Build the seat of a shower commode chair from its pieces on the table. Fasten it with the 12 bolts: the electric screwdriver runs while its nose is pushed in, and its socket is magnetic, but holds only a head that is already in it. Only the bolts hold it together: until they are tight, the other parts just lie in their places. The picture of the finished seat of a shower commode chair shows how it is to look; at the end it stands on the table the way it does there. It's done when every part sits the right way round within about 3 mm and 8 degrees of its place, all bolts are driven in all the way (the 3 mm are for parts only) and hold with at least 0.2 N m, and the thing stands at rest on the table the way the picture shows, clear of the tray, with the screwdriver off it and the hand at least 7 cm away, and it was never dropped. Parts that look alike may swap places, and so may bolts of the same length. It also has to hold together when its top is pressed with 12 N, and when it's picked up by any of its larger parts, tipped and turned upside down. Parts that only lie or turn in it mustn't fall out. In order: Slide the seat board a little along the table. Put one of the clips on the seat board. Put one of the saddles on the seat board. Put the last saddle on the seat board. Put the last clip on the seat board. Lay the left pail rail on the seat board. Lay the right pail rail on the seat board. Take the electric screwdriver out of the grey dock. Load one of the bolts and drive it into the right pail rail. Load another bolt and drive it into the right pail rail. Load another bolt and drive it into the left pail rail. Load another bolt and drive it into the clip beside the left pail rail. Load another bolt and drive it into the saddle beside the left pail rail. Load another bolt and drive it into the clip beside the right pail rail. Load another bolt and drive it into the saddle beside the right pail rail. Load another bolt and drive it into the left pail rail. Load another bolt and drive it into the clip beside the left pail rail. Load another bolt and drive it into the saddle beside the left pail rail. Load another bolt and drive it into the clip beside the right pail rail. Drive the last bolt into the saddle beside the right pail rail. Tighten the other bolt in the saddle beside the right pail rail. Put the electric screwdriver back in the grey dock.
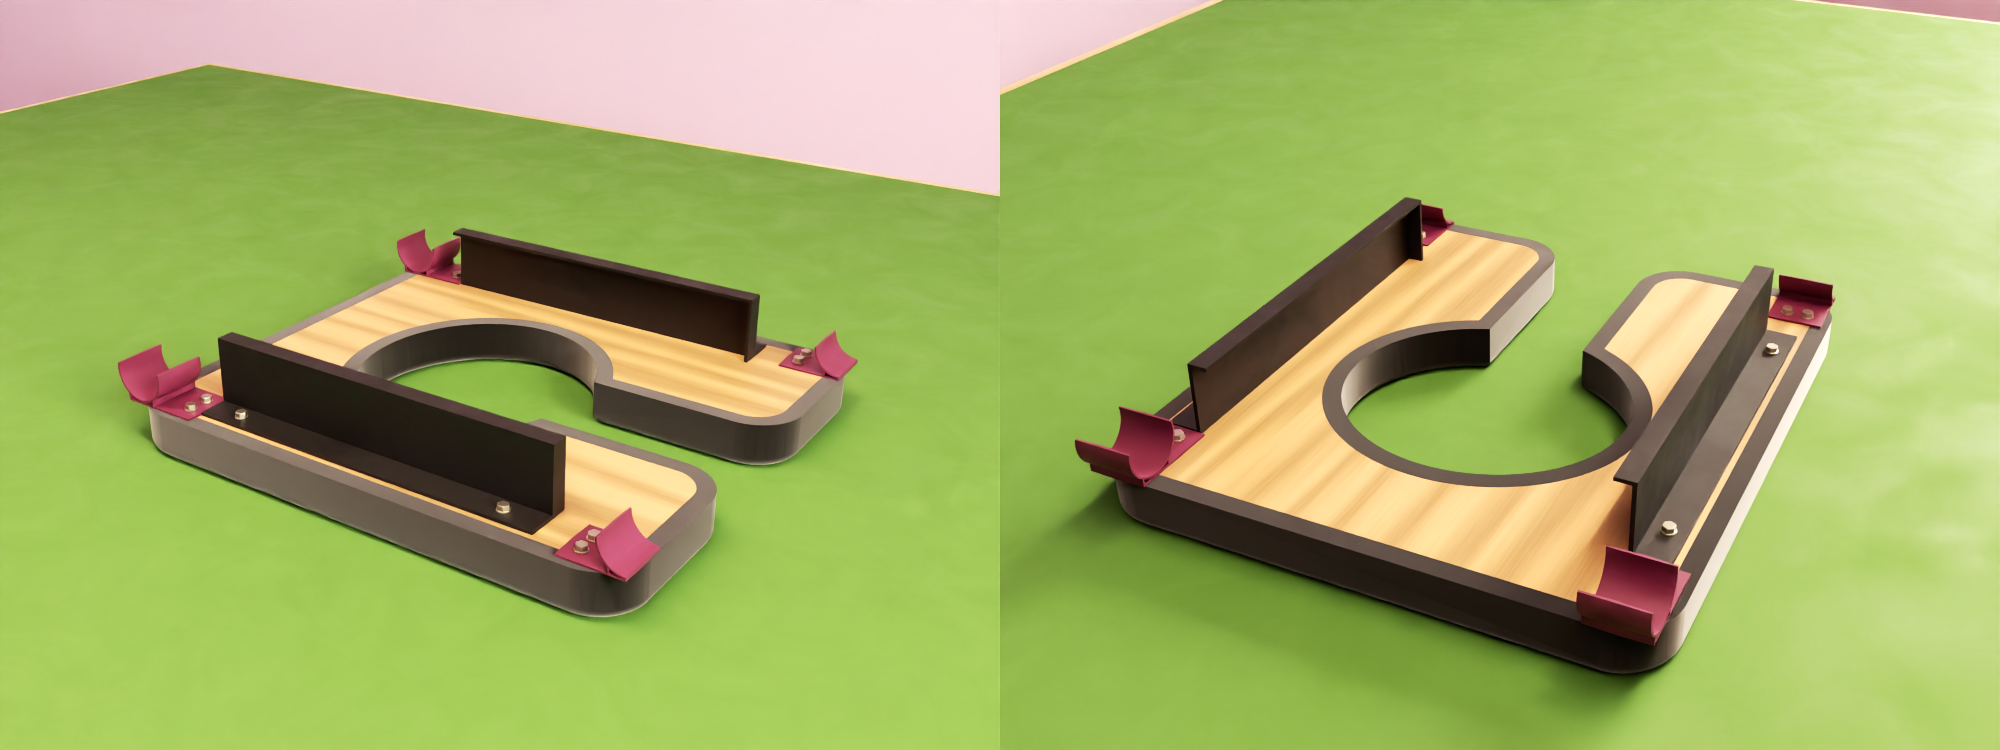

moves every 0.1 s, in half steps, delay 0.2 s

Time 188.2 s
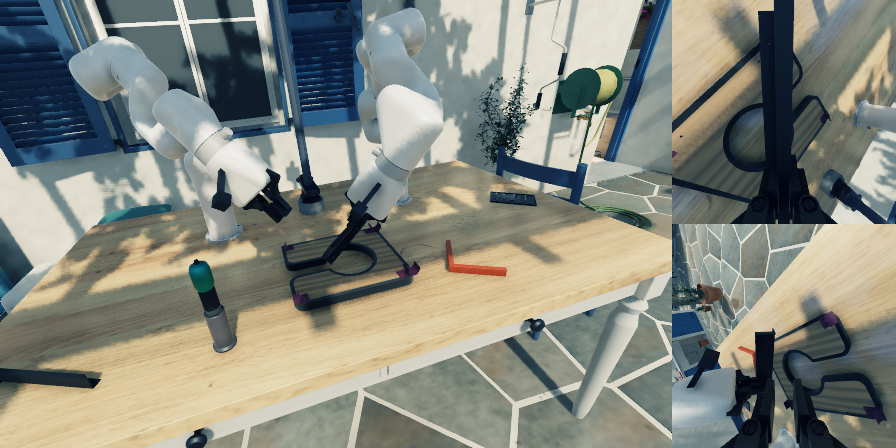C527 R456567392558581491426557534024e358489476 L504586408461589525427454551008e529494492

R397530485521526514500 L513538473471552475500e469510505
R399532483521526514500 L513534473468552476500
R400530477519528514500 L515530473468550478500
R404530475517530514500 L513524477472544485500
R403530471517530514500e527488495 L508524483475536487500
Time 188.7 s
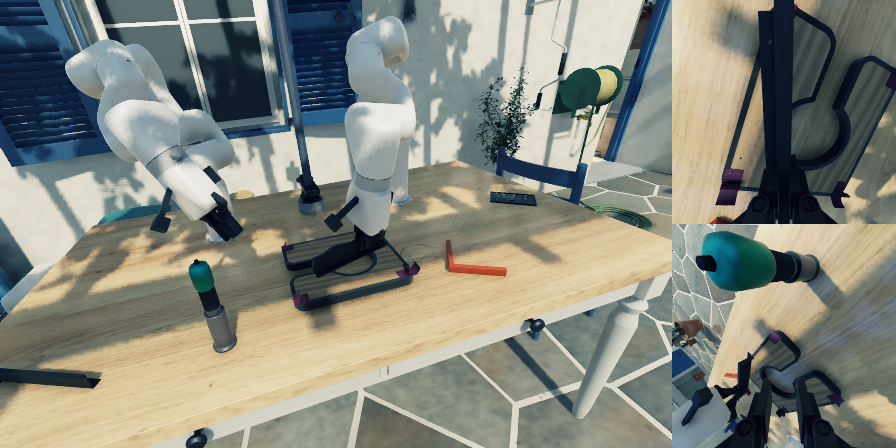C527 R431574388548588494431542559025e359488483 L507595401491599513451484586008e522496493

R407532470517528514500 L505528489481524492500
R405530463515530514500 L503534494489514495500
R408534462514530516500 L504538496494506497500
R408532456512530515500e570484451 L500536500
R426528462511526513500 L502524500
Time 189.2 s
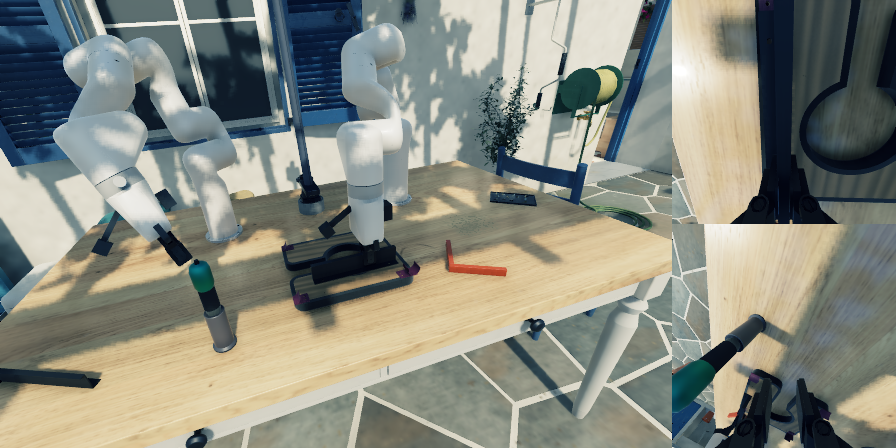C527 R402584378533594496449522583025e370484478 L509604398501600498474502596008e520497493

R428520462509526513500e648494440 L498514500
R434516458507524513500e677514425 L498510500
R429524450507526513500
R417534447509530513500
R416536442509532513500
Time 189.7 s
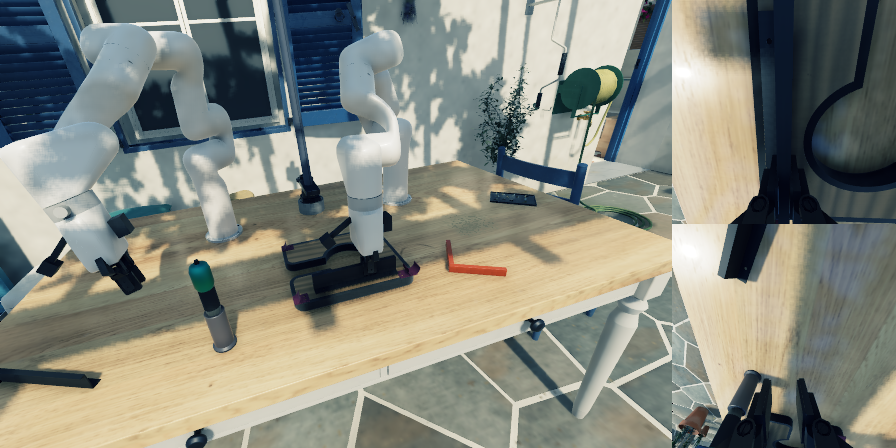C527 R382590366521598497469510595025e405486459 L509609397501600497473503596008e519498492

R418532441506532515500
R418530439504532515500
R422530439504530515500
R428532442502528514500e498564427
R439532449501524512500
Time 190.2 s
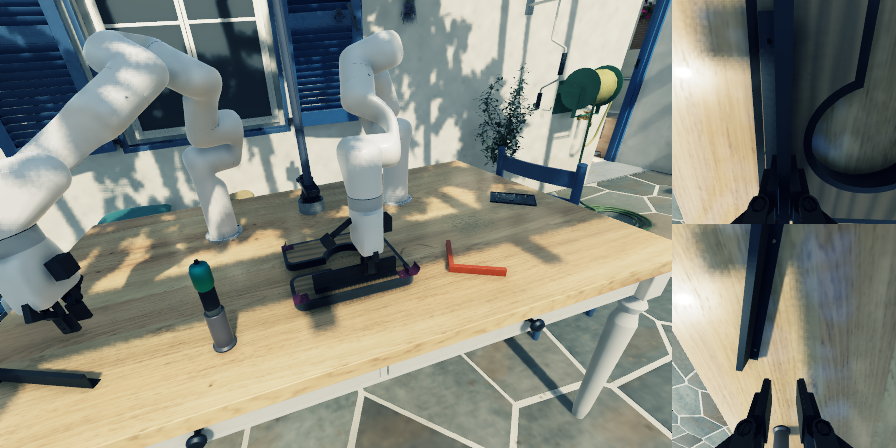C527 R361599350508600500497500600025e411502435 L509608397501600497473503596008e519498492

R452530460501520510500
R465524472499514508500
R486518484
R495512493
hold
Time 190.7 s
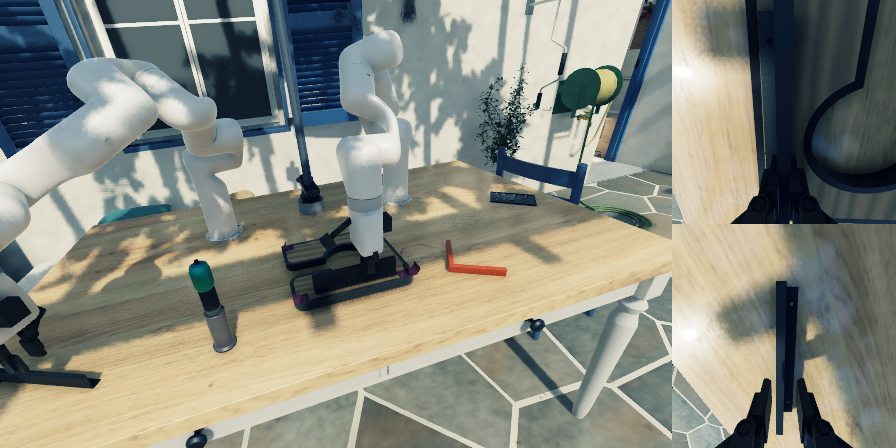C527 R350606341501600501513499599025e409514423 L509608397501600497473503596008e519498492

R502500500500500500500
hold
hold
hold
hold
hold
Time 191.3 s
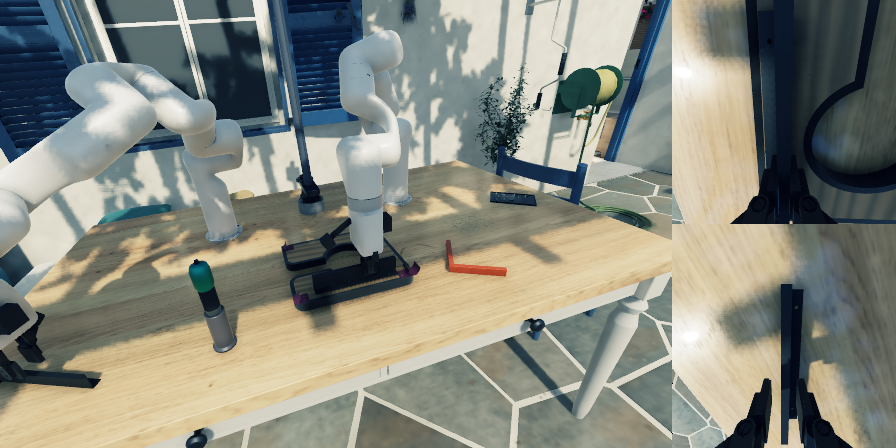C527 R350607341501600500513499599025e409514423 L509608397501600497473503596008e519498492

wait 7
L500502500
L498504500
L498508500
L498506500
L500504500
L500502500
hold
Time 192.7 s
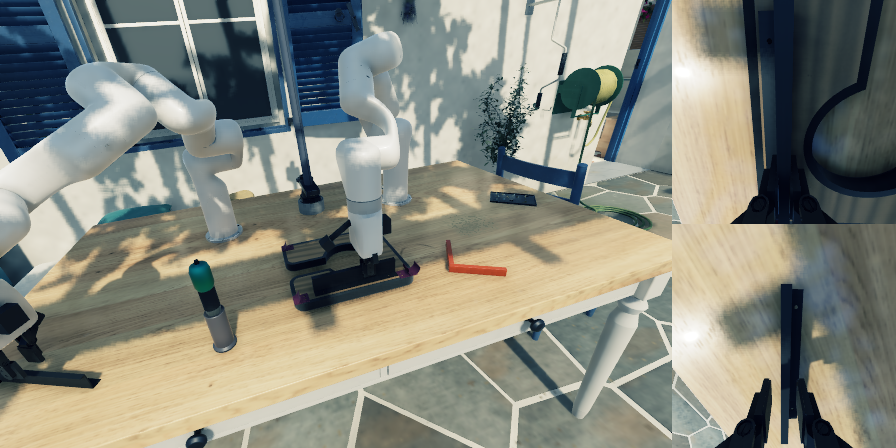C527 R350607341501600500513499599025e409514423 L508610397501600497473503596008e519499491

L502502500
L502500500
hold
L502498500
hold
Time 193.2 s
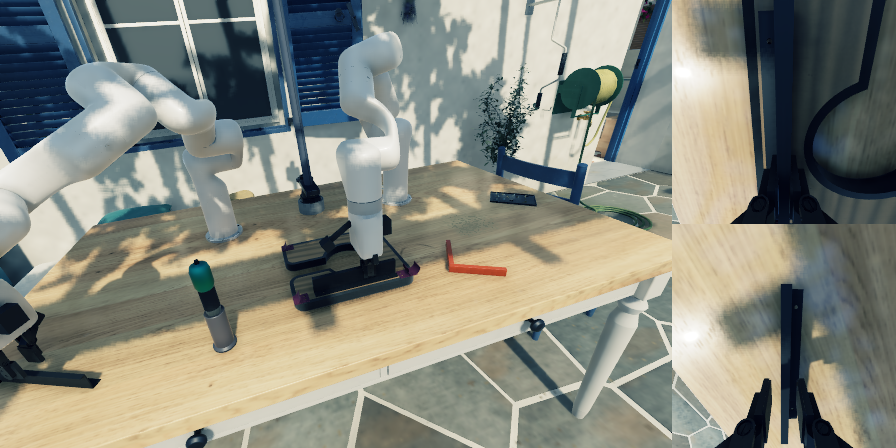C527 R350607341501600500513499599025e409514423 L509610398501600497473503596008e519499491

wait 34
R500492500
R500482500
R500464500
R500452500
R500438498
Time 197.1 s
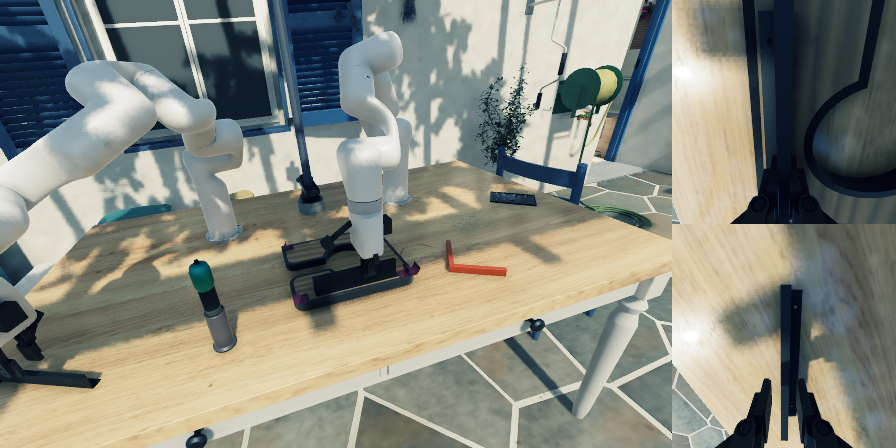C527 R349604341501600500513499599025e409512424 L509610398501600497473503596008e519498491

R500430500
R500430500
R500440500e499488510
R500460500
R500474500
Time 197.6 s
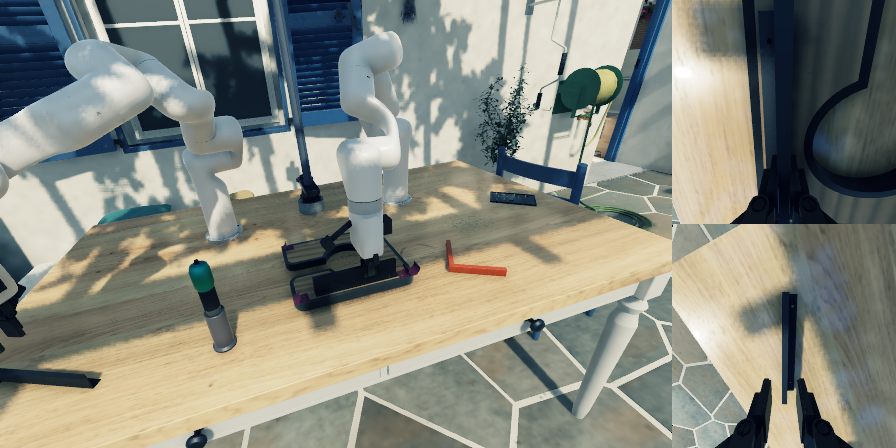C527 R349586341500600500513500599025e408507429 L509610398501600497473503596008e519498491

R498486502
hold
hold
hold
hold
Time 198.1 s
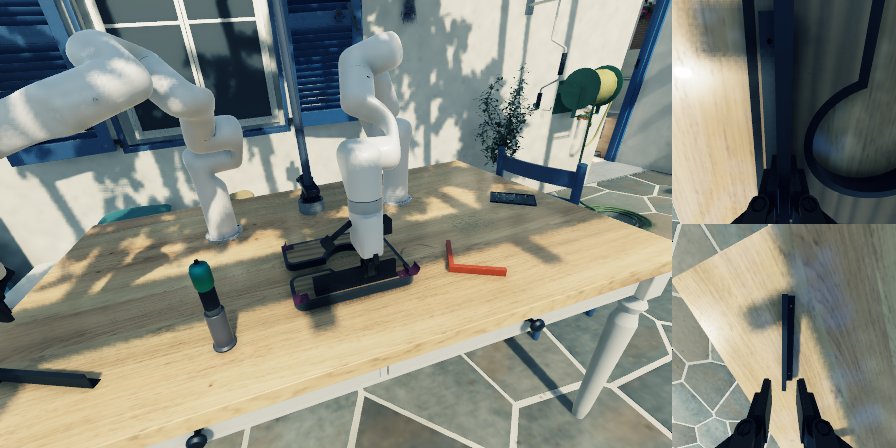C527 R350582341501600500513500599025e408506429 L509610398501600497473503596008e519498491

hold
R502502500
R515506510502492496500
R542514525505478489500e487472523
R578520543506458479500e475452544
R616520559507436475500e469438565
R655508573503414472500e462432584
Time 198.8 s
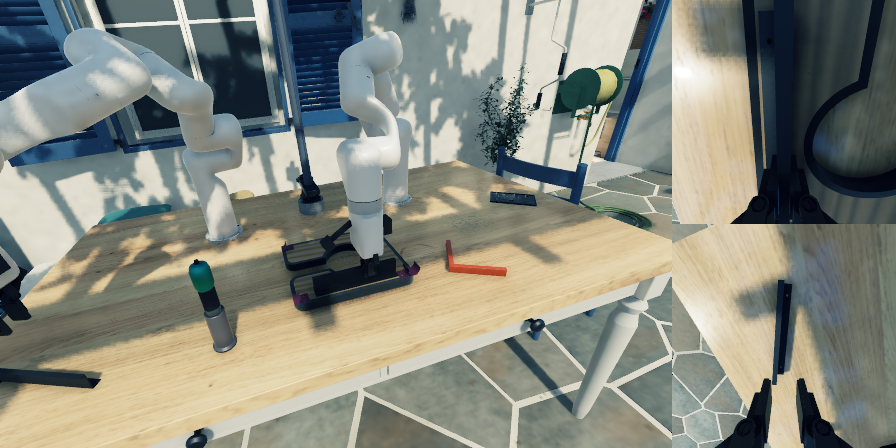C527 R358585346509600504496496600025e405501434 L509610398501600497473503596008e519498491

R680486586497396473500e456432604
R682462601490384481500 L500500500
R681446613483374488500
R648440613478378500500
R613442607473388507500e452480623
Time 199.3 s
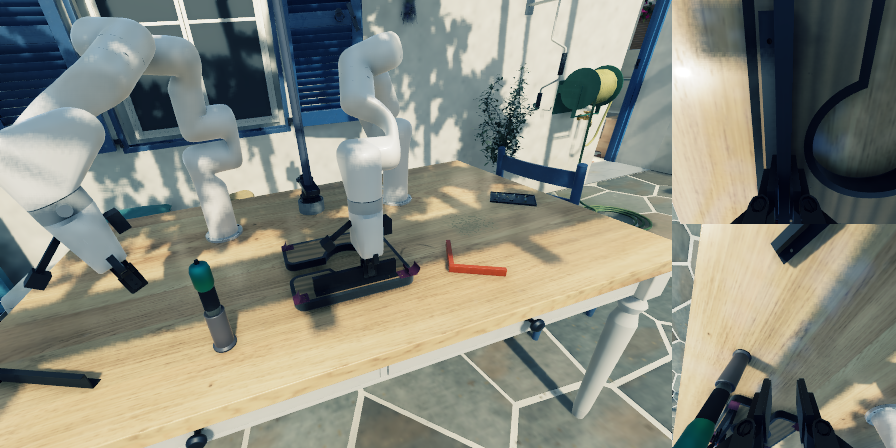C527 R404580371517597514414508551025e394484463 L509610398501600498473503596008e519499491

R586452592473402511500
R551468568480428514500
R528480541487456511500e487504549
R514490520493480505500
hold
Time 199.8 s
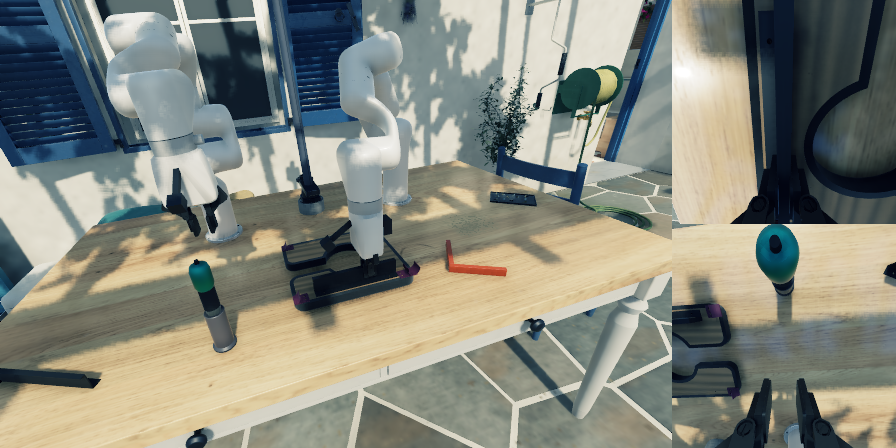C527 R424569392501600500404501474025e385482488 L509610398501600497473503596008e519498491

R500500500
hold
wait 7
L500500500500500500515
hold
hold
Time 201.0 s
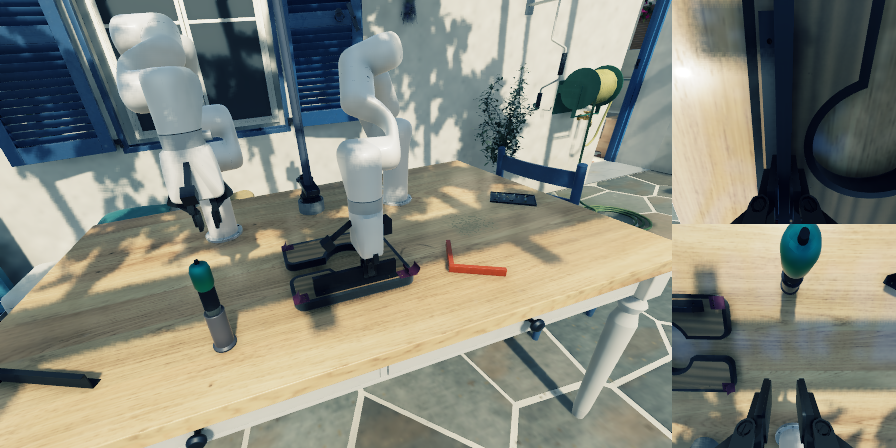C527 R424568393500600500404500472025e385482489 L509610398501600497473503596008e519498491

hold
hold
R496500498500498500500 L500498500
R489500493500496500500 L500494500
R474502483500490500500 L500480500
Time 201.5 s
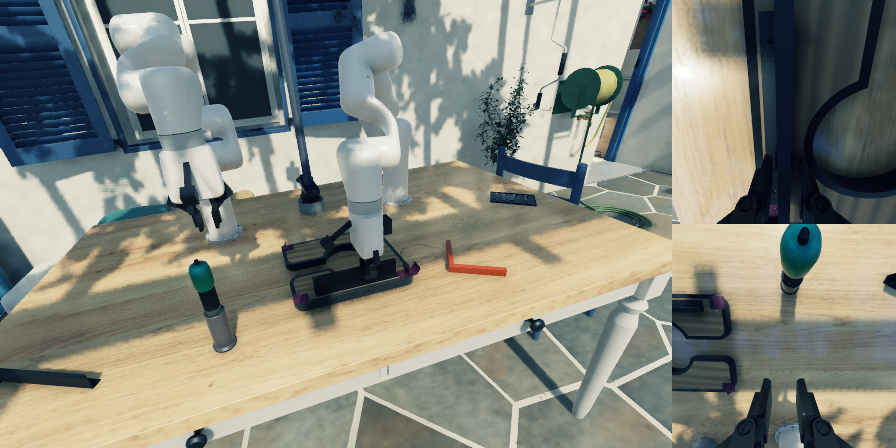C527 R424568393500600500404500471025e385482489 L509610398501600498473503596023e519498491

R459506471500482500500 L502466500
R442514459500474500500 L506452503500498500500
R429520450500470500500 L513446511500494500500e515478528
R425530447500468500500 L527452525500484500500
R421536447500466500500 L544462539500474500485
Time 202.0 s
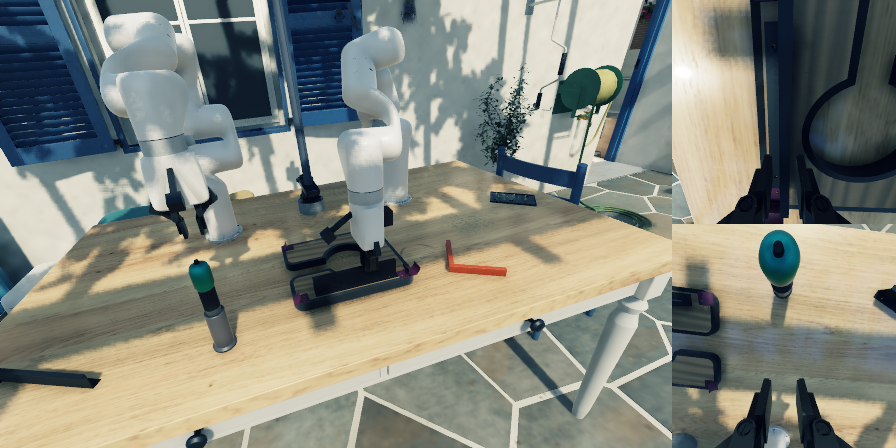C527 R412571384500600500411500454025e386482484 L510600399501600497471503596023e522494496

R423542449500466500500 L563478553502464500500
R423540449498468500500 L569488564502458502500
R423542449498466502500 L581496569502454502500
R425540447498466502500 L579498569500454500500
R423542447500466500500 L580502573500452500500
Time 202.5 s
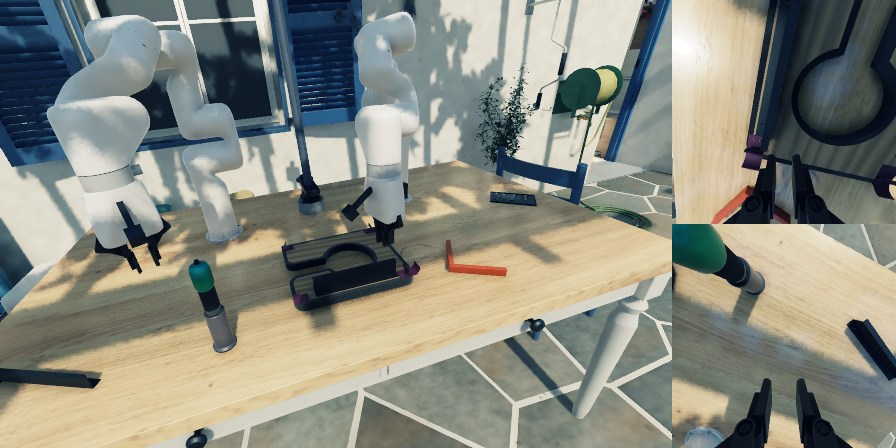C527 R391582370500600500430500429025e390482470 L527594413500600497441502581007e536485509

R423542449500468500500 L581502569500452500500
R425540447498468500500 L586500562502452500500
R423542447498466500500 L595500555502450500500
R421540447498466500500 L598498543502450502500e557506549
R427538448498466500500 L597498537502452502500
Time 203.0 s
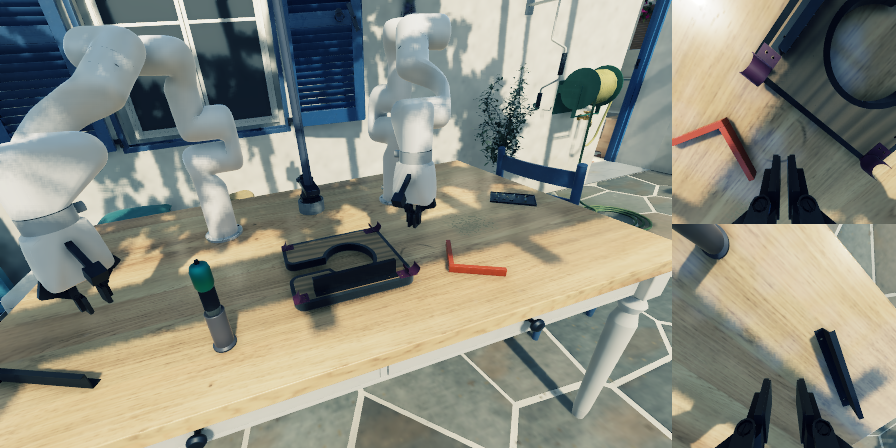C527 R370593356500600500456500410025e392489450 L550595431501600498411502546007e559482524

R429540450500468500500 L605498534502450500500
R437538455500472500500 L599500531502452500500
R448536462498476500500 L603498536500452500500
R462530476498484500500 L598498543500456500500
R480522484498490500500 L597500551502456498500e510506537
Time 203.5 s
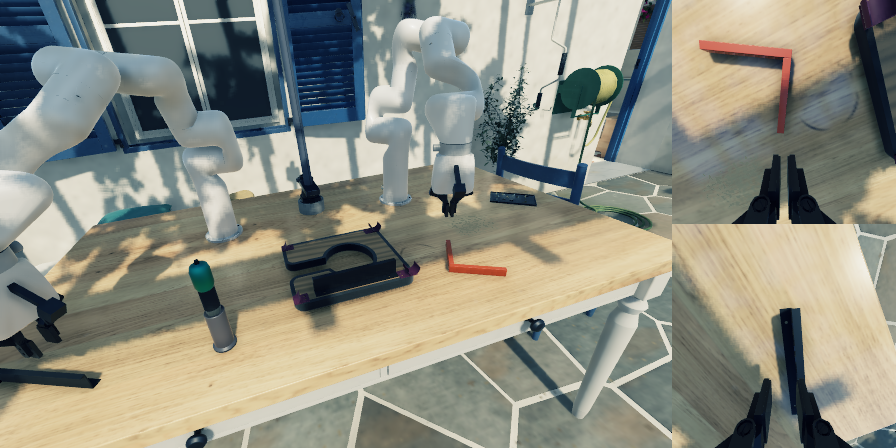C527 R354602344500600501480501402025e387499434 L575594439500600498400500506007e566484534

R493516491 L589500552502460498500
L588502556500462500500
L588502560500462500500
L589500564500462500500
L585498566502462500500
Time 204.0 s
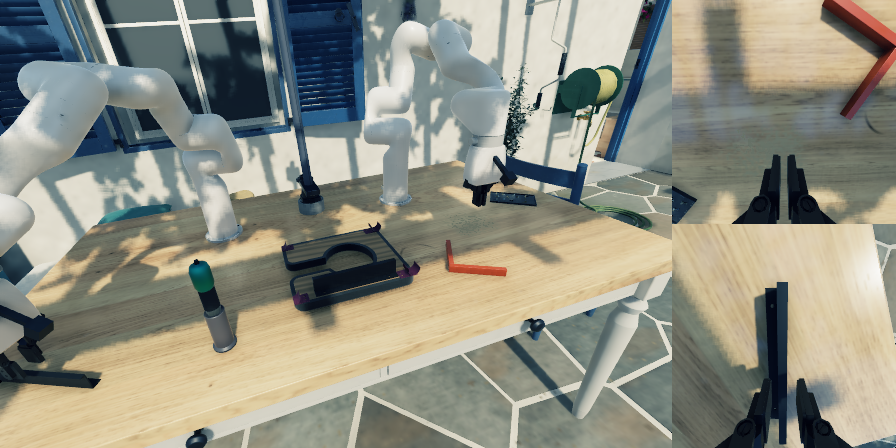C527 R350607341500600500486500401025e386502431 L600595454500600499405500468007e567485544

L576500573502462500500e493506527
L568502580500460500500
L561502587500458500500
L554502591502460500500
L552502594502460500500
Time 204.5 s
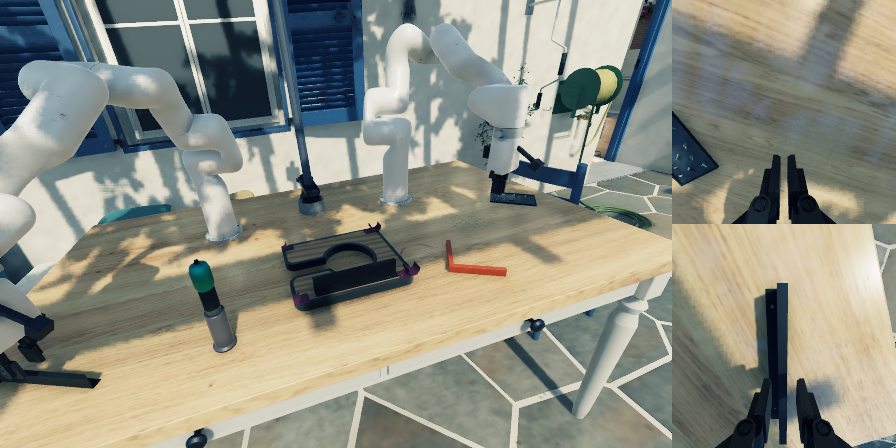C527 R350607341500600500486500401025e386502431 L622595476500600499426499433007e564487552

R500500500 L552504596502458500500
L546512590502458498500e483502512
L542522589502458498500
L531530580500460500500
L523532565500466500500
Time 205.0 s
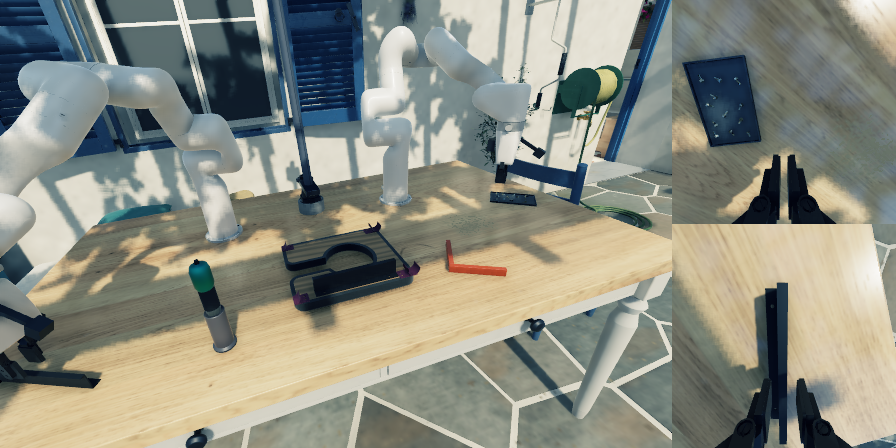C527 R350607341500600500486500401025e386502431 L634597499500600500454500411007e559488556

L515530550500476500500
L509520531500486498500
L502512514502492498500
hold
L500500498500500500500
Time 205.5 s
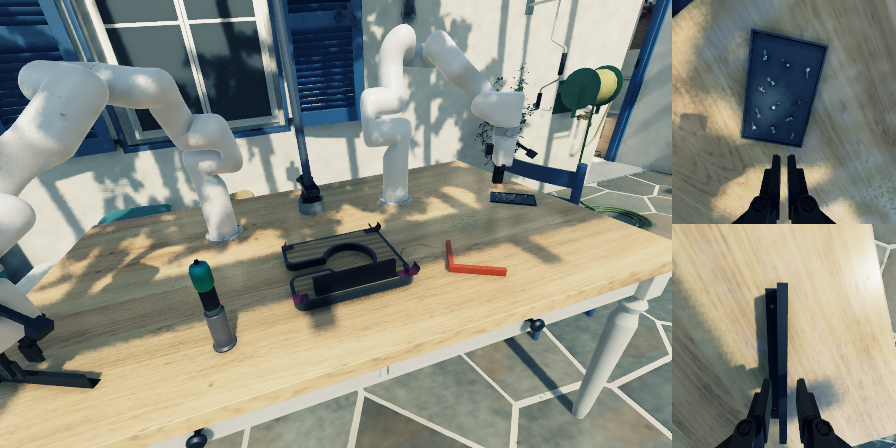C527 R350607341500600500486500401025e386502431 L639604513500600500476500403007e559486552

hold
hold
L500500500
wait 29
R500502500
R500508500
R500516502
R500524502
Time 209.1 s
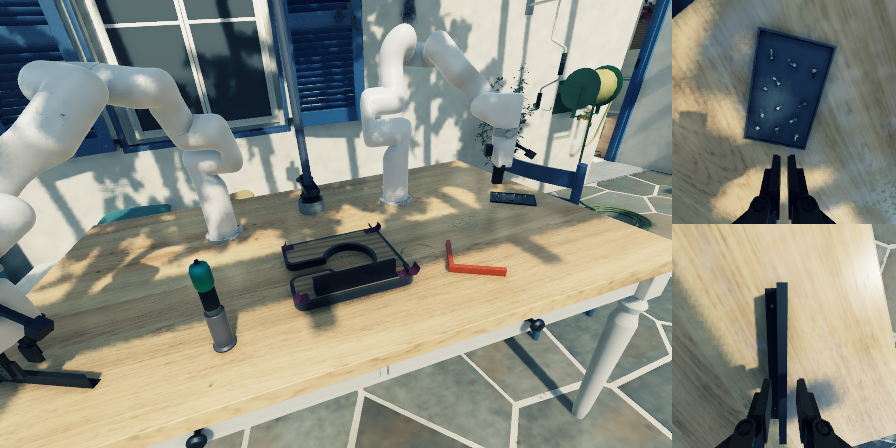C527 R350608341500600500486500401025e386502431 L639604513500600500477500403007e559486552

R500528500
R502532500
R502530502
R500520502
R498512500
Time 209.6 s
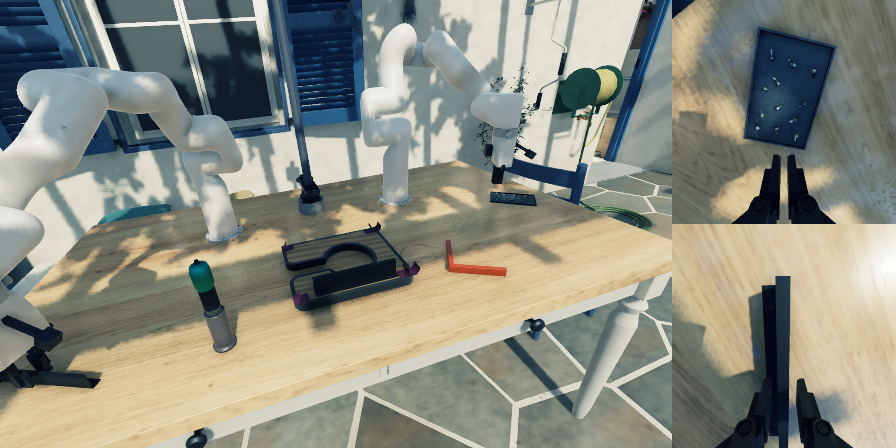C527 R350615341500600500486500401025e385505428 L639604513500600500477500403007e559486552

R500510500
hold
hold
R500498500500500502475
hold
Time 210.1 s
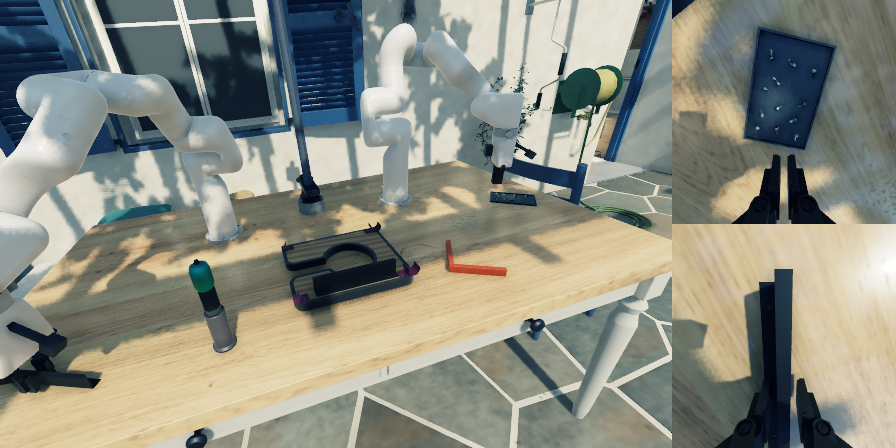C527 R350617341500600500486500401025e385505427 L639604513500600500477500403007e559486552

hold
hold
hold
hold
hold
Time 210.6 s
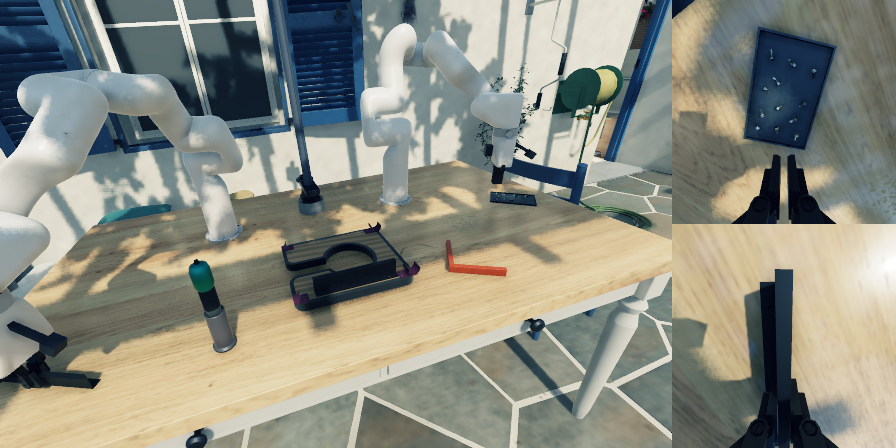C527 R350616341499600500486500401009e386505427 L639604513500600500477500403007e559486552

hold
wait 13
R500498500
R500492500
R504480502
R509462507
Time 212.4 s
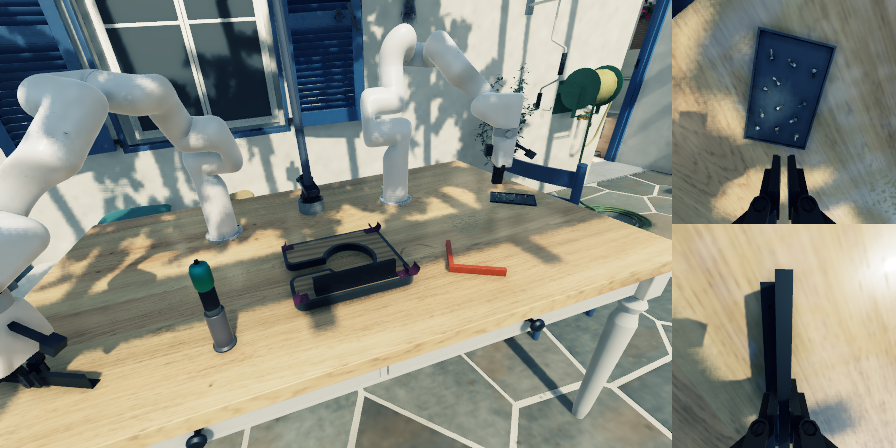C527 R350616341499600500486500401008e386505428 L639604513500600500477500403007e559486552

R517446512500498500500
R528432521500496500500
R541432533502496498500
R554442540502496500500
R565458551502496500500
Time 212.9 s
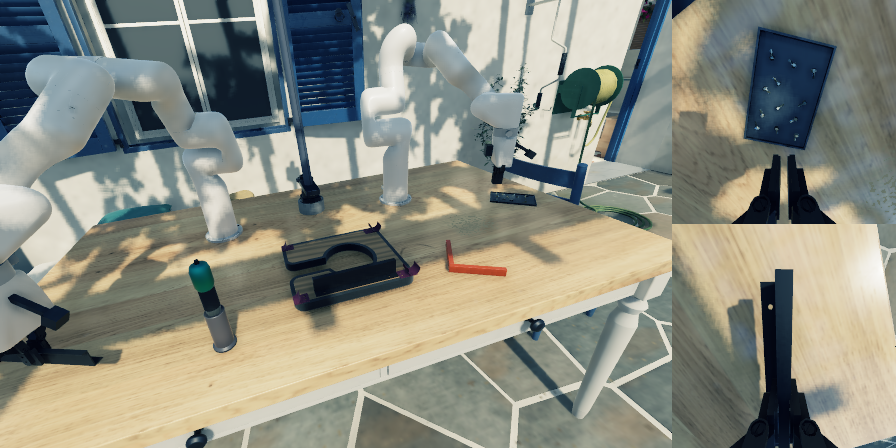C527 R356602346500600499489499401008e388496437 L639604513500600500477500403007e559486552

R572478556502494500500
R576492559502492500500
R586498562502492500500
R586500562502494500500
R582500561500494500500
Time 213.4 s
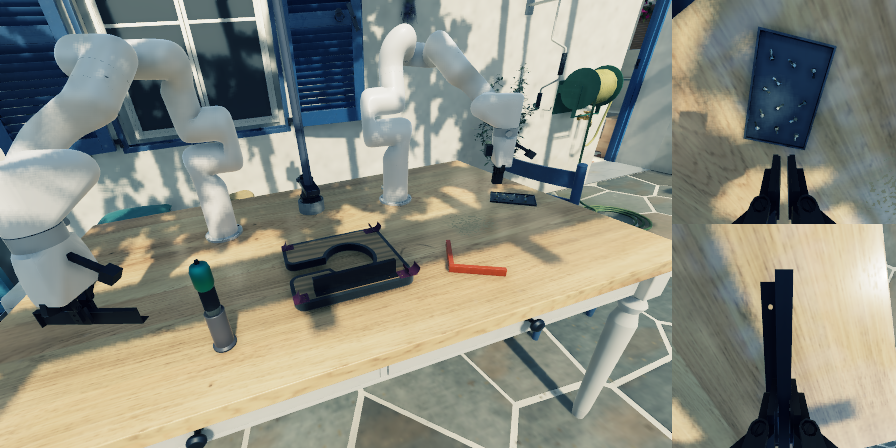C527 R378596363499600500495500400008e391487454 L639604513500600500477500403007e559486552

R584500564502492498500
R582500561502492498500
R584500564502492500500
R585500564500492500500
R580500561500494500500
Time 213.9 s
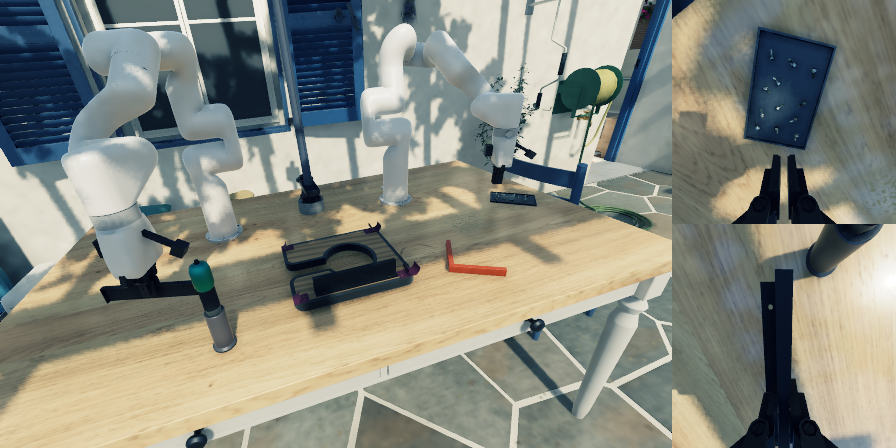C527 R401596380499600501502501400008e391482469 L639604513500600500477500403007e559486552

R580500561502494500500
R586500562502492500500
R584500562500492500500
R582500563500494498500
R584500564502494498500
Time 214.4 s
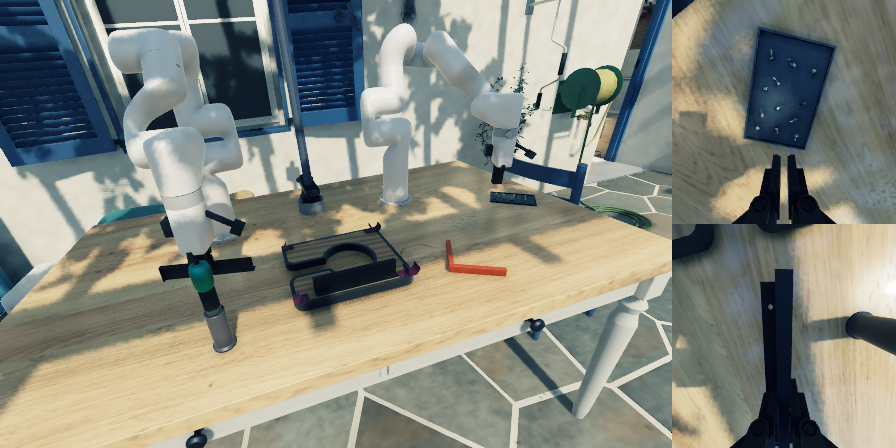C527 R423596396499600501508501400008e390481480 L639604513500600500477500403007e559486552

R580500559502494500500
R585502564502492500500
R584502564500492500500
R585500564500492498500
R582498559500494498500
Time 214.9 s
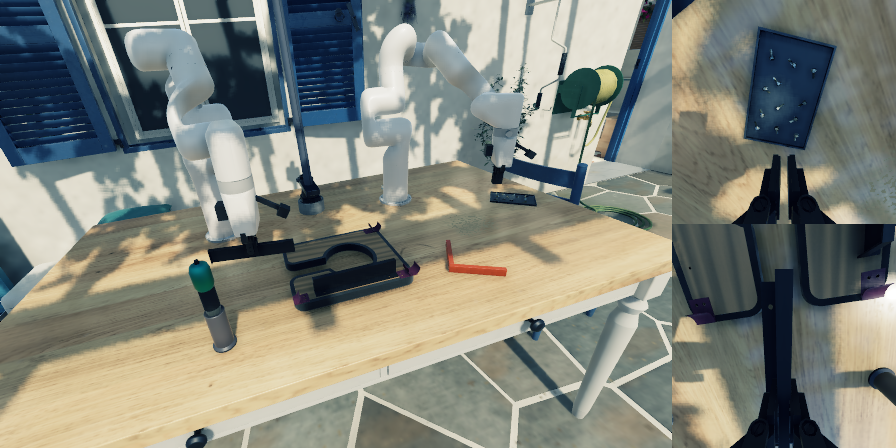C527 R445596414498600501515501401008e390481484 L639604513500600500477500403007e559486552

R584500562502494498500
R582500563502492500500
R584500564500492500500
R586498562500492500500
R584502562502494500500
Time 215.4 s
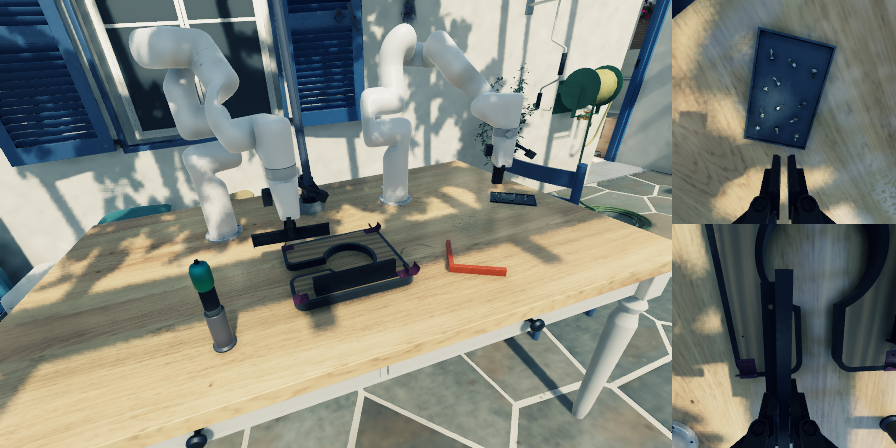C527 R465596429499600502520502402008e393481483 L639604513500600500477500403007e559486552

R578504557500494498500
R568514554500494498500
R554520542500496500500
R533530528
R521536514500498498500
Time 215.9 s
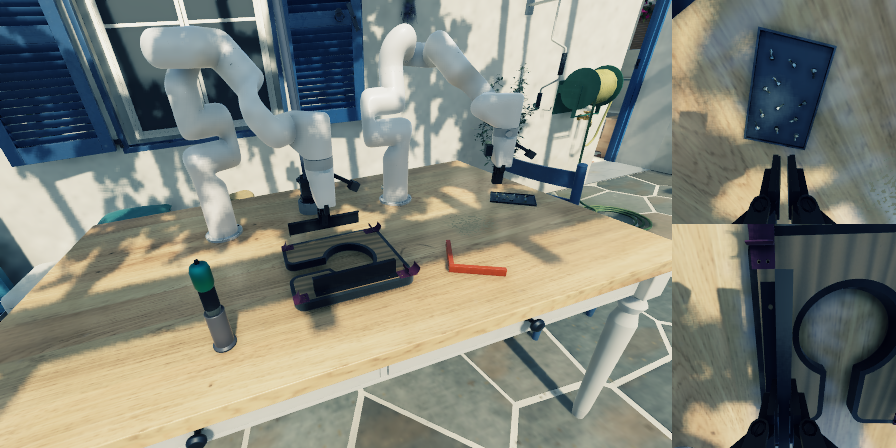C527 R486599444498600502525503403008e402483477 L639604513500600500477500403007e559486552

R508538505500498498500
R502534502
R500524500
R498516500
hold
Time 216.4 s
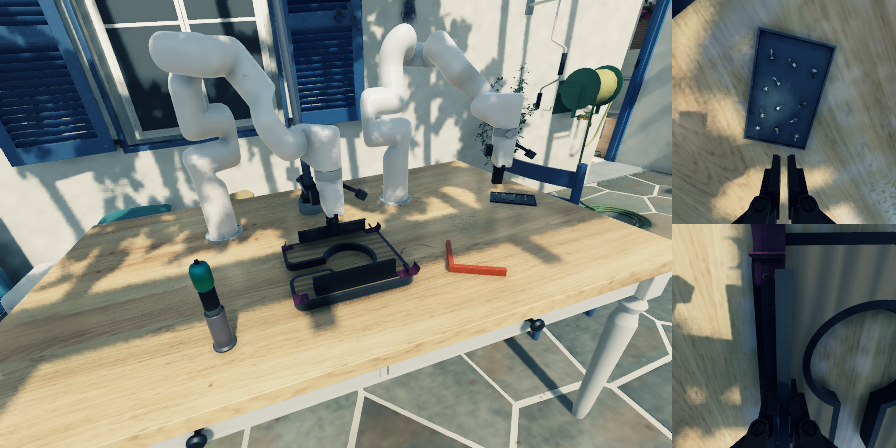C527 R487607445498600502526503404008e408484472 L639604513500600500477500403007e559486552

hold
R500500498
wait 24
R500502500
R498504500
R496508500
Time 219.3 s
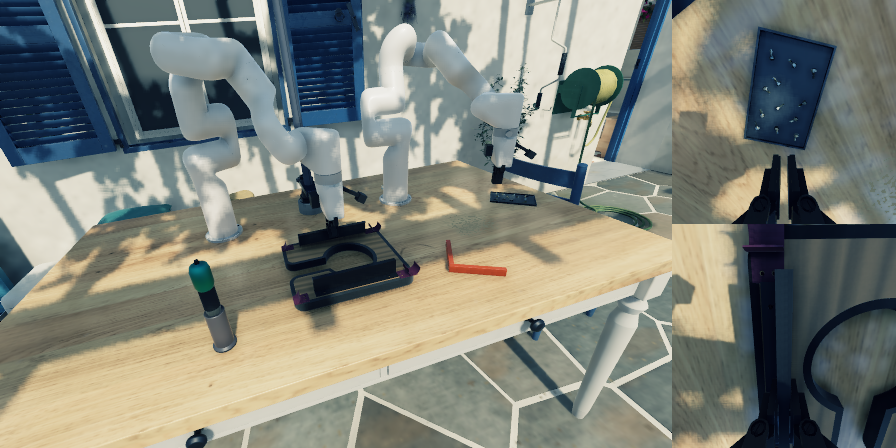C527 R487608445499600502526502404008e409484471 L639604513500600500477500403007e559486552

R498508500
R498506500
R500502500
hold
hold
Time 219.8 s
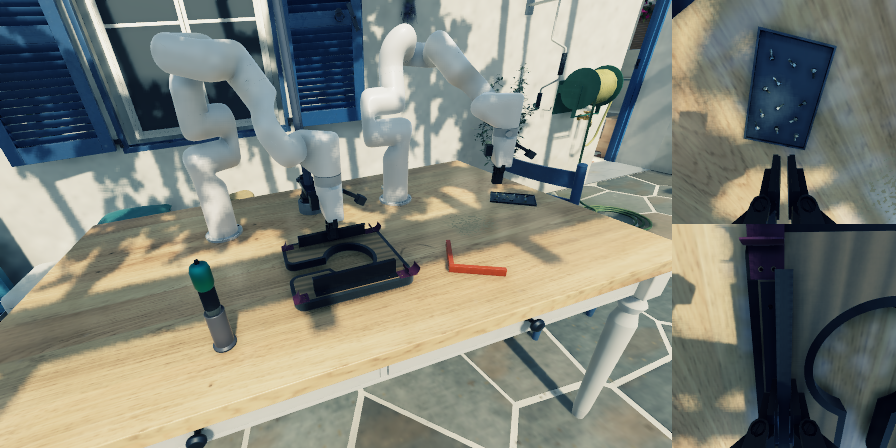C527 R487610445499600502526502404008e409485471 L639604513500600500477500403007e559486552

R502500500
hold
R502500502
hold
hold
hold
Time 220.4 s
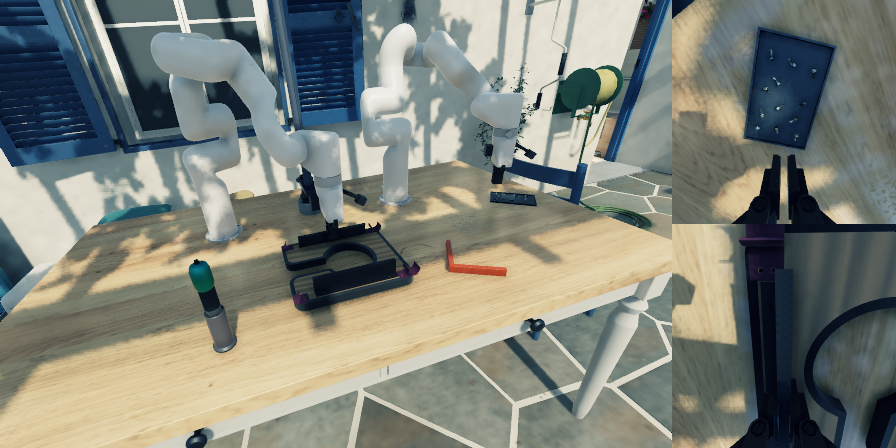C527 R487610445499600502526502404008e409485470 L639604513500600500477500403007e559486552

hold
hold
hold
hold
hold
hold
hold
hold
hold
R500500498
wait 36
Le496494481
Le491486455
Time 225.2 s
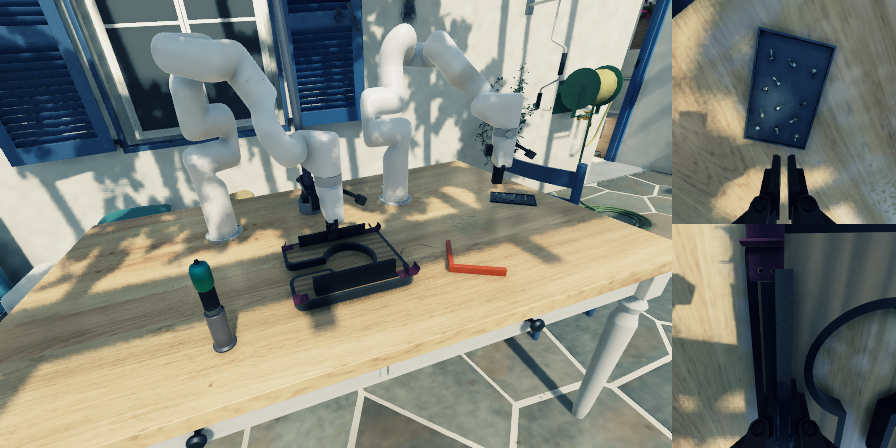C527 R487610445499600502526502404008e409485470 L639604513500600500477500403007e559486552

Le490484445
L500500500e490486447
Le491490451
Le494494463
hold
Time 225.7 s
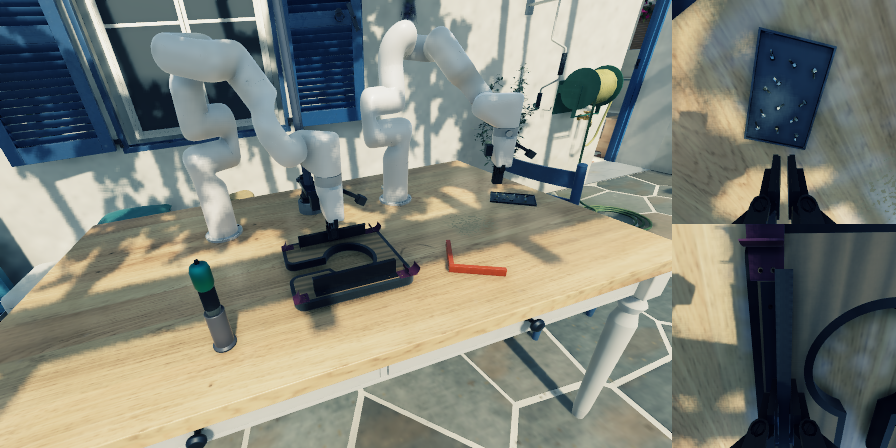C527 R487610445499600502526502404008e409485470 L639604513500600500477500403007e557483540

hold
hold
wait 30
R500500500500500500514
L502504502502498504500
L504508502501496510500
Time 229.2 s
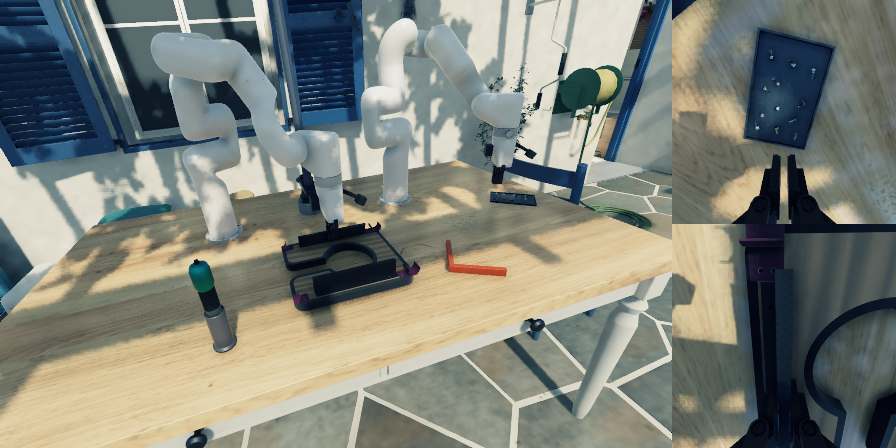C527 R487610445499600502526502404008e409485470 L639604513500600500477500403007e556482537

R500498500 L506514505502492518500
R500496500 L509518507503488525500
R502484500 L509524505505486527500
R502470498 L509530507505486525500
R502452498 L502532504504492519500
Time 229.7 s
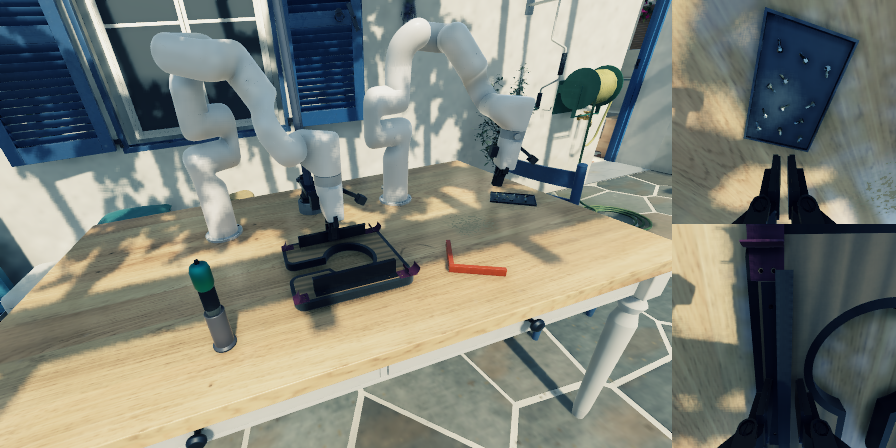C527 R487609445499600502526502404022e409484471 L641608514483598502485499401007e566485516

R498440498500502500500 L500528504503496512500
R497424494500504500500 L498520502
R491416489500506502537 L498514504
R490408485500508500500
R486400478500510500500 L498504500
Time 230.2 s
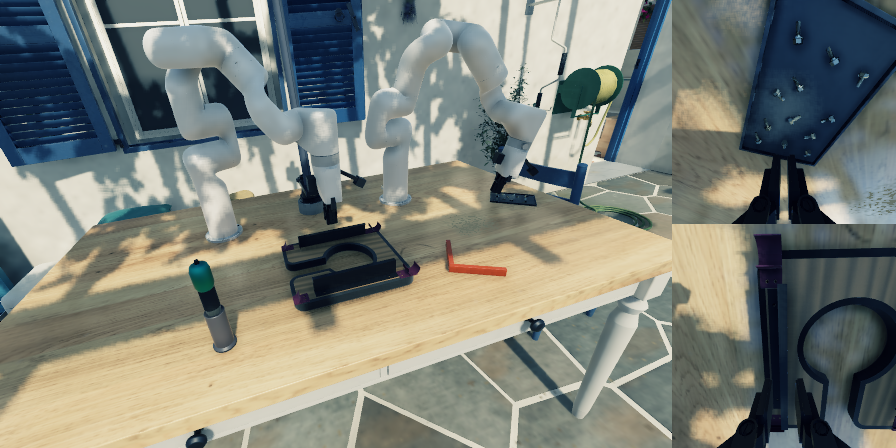C527 R486589444499600501523502403022e400482480 L641615515473596503489500401007e574490504

R485398474502512502500
R483398474502512502500
R479414468500516502500
R472430459500522502500
R462450443502530502500
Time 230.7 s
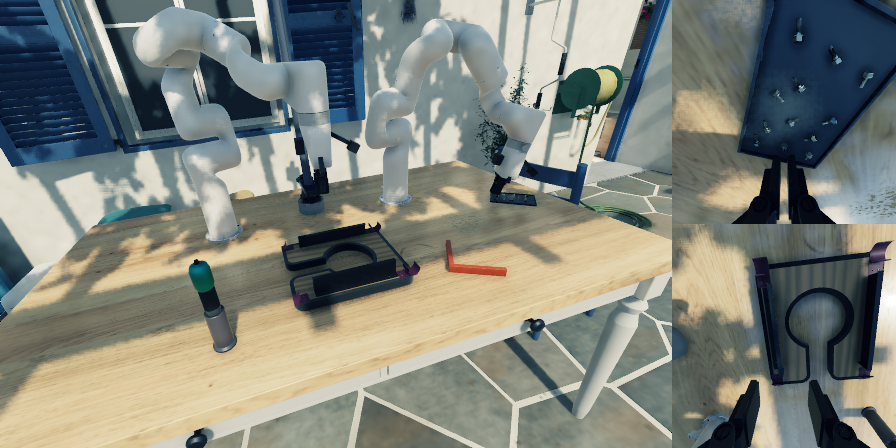C527 R482565438500600501513501401058e391482488 L640615515473596503489500401007e574490504

R455468433500536502500
R445486417500542502500
R445494415500542500500
R441500411500546500500
R443502415500544502500
